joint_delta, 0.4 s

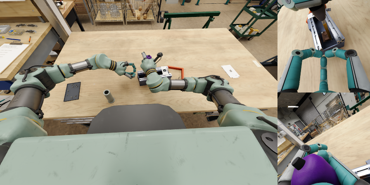R joints 55 31 -87 119 -3 -94 -89, 588 -63 185, 99 16 -3, 4 -42 -90, 11, tips 0 2 136, -13 -8 57, 19 -13 85. L joints 68 35 -89 90 -78 40 -146, 537 4 69, 10 -81 -58, -98 -17 7, 8, tips 0 12 133, 10 -6 133, -10 -6 132. Torso joints 322. Base. Camera 92 -3 579, 49 -2 -87, -5 -100 0

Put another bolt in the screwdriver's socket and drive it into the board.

R499499502500501498501489t500502499i527520463m460513437 L500500500500500500500499t500499500i500501500m500500500 B500500500
